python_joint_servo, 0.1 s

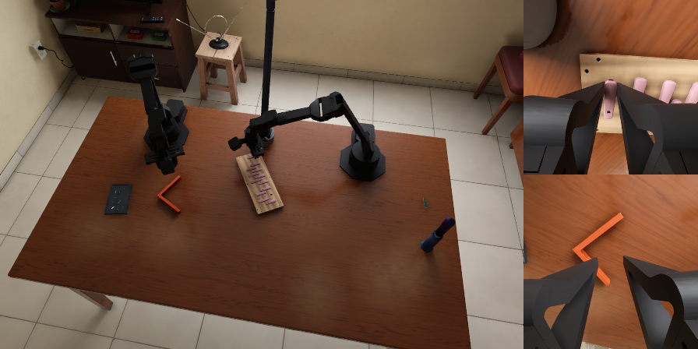R joints 27 -8 113 0 74 -3, 338 -331 152, 2 1 -100, -49 87 0, 27. L joints 82 32 78 0 70 -158, 133 -17 41, 0 0 -100, 86 50 0, 12. Camera 1114 200 1395, -54 -10 -83, -18 98 -1
right.servo_j([0.464, -0.141, 1.974, 0.000, 1.288, -0.052])
right.gripper.move(0.027)
left.servo_j([1.424, 0.567, 1.359, -0.005, 1.215, -2.761])
left.gripper.move(0.012)

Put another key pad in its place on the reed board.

left.servo_j([1.424, 0.577, 1.363, -0.002, 1.207, -2.744])
left.gripper.move(0.002)
